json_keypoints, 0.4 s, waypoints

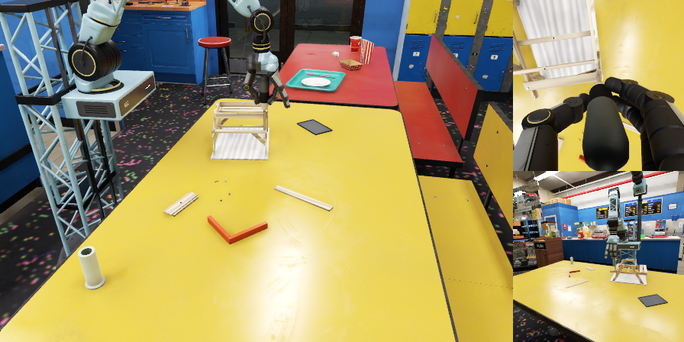R 651 73 239, 3 2 -100, 100 -9 3, 24, tips 0 -22 175, 30 18 178, 0 26 178, -30 95 177. Base. Camera 826 -1326 729, -12 86 -49, 99 14 -1
{"arm": {"points": [647.7, 71.1, 358.6, 628.9, 75.2, 238.0, 673.2, 71.1, 239.2], "thumb": [0.0, -22.1, 175.0], "index": [30.3, 17.6, 177.6], "middle": [0.0, 25.6, 177.6], "ring": [-30.3, 94.7, 176.5]}, "base": [0.0, 0.0, 0.000]}

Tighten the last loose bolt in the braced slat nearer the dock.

{"arm": {"points": [648.0, 71.4, 354.4, 636.3, 74.5, 234.1, 666.0, 71.8, 234.8], "thumb": [0.0, -0.1, 166.0], "index": [30.3, -2.5, 168.9], "middle": [0.0, 5.0, 170.7], "ring": [-30.3, 94.4, 176.7]}, "base": [0.0, 0.1, 0.000]}
